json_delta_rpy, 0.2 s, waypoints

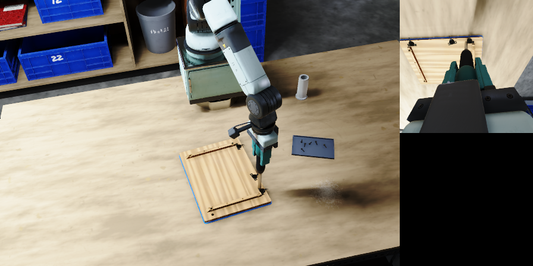R 521 36 177, 0 0 -100, 97 25 0, 36. Camera 1352 -247 1173, -70 9 -71, 18 98 -6

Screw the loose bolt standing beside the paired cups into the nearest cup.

{"arm": {"position": {"x": 0.0, "y": 0.0, "z": -3.5}, "rotation": {"roll": -0.1, "pitch": -0.1, "yaw": 0.0}, "grip": 0.00}}
